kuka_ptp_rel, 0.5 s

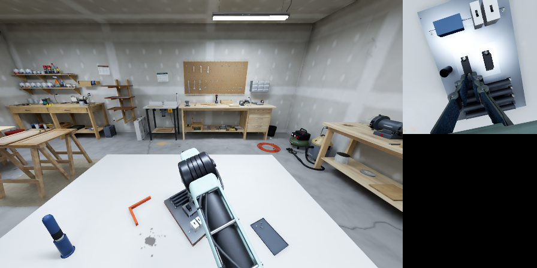R joints -29 58 -20 64 16 64 151, 619 188 62, -5 -5 -100, -63 78 -1, 12. Torso joints 306. Base. Camera 12 135 721, 93 0 -37, 0 -100 0

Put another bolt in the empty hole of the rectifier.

PTP_REL {A1 -0.10, A2 -0.92, A3 -0.17, A4 -0.30, A5 -0.21, A6 1.20, A7 -0.08}
GRIP(13.2)
